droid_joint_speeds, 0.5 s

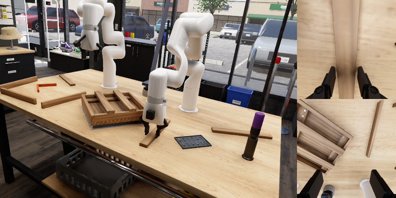R joints 66 -16 -37 119 -10 74 -147, 437 -153 292, 0 0 -100, 0 -100 0, 89. L joints 6 17 -6 131 3 32 5, 520 326 36, 0 1 -100, -10 99 0, 45. Camera 1324 738 522, -82 -46 -34, -51 85 9

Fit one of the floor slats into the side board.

[0.00, 0.00, 0.00, 0.00, 0.00, 0.00, 0.00, 0.00, 0.00, 0.00, 0.00, 0.00, 0.00, 0.00, 0.00, 0.94]
